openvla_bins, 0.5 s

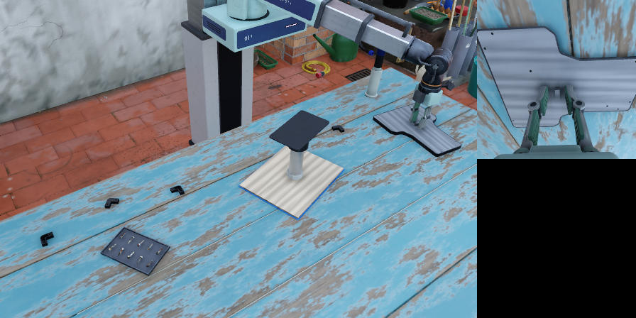R 628 -134 1469, -1 76 65, 43 59 -68, 30. Base. Camera 878, 0 -76 -65

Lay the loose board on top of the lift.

128 128 128 128 128 128 5 128 128 128
